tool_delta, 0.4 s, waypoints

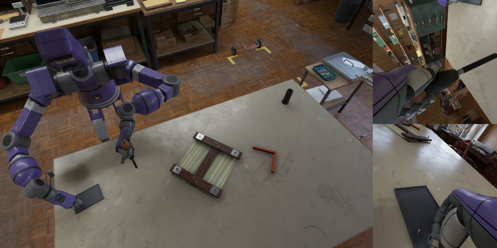R -621 1104 364, 3 99 10, 94 1 -35, 0, tips 18 39 104, 19 56 106, 7 43 71, -10 40 63. L -256 807 442, 66 33 -67, 73 -8 68, 0, tips 65 -96 79, 21 -30 71, 5 -26 64, -11 -25 57. Base. Camera 1119, -4 79 61, 100 5 0

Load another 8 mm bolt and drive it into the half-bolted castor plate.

R503500514500500505501t500496502i500503502m499500503r500500503 L500500500500501500500t499499501i500500497m500497496r500498496 B500500500
